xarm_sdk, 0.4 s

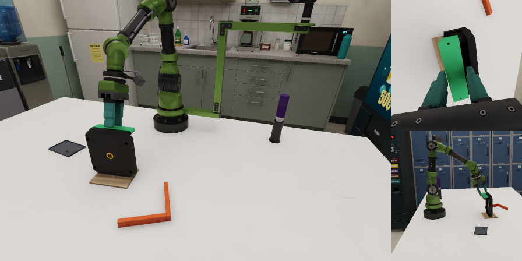R 371 -42 177, 37 5 -93, 92 9 37, 36. Camera 877 353 468, -86 -22 -47, -26 96 3
arm.set_servo_cartesian([370.7, -42.2, 176.6, 158.2, -0.6, 96.1])
arm.set_gripper_position(325)

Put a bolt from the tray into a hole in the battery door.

arm.set_servo_cartesian([374.4, -42.2, 176.8, 158.1, -0.7, 96.1])
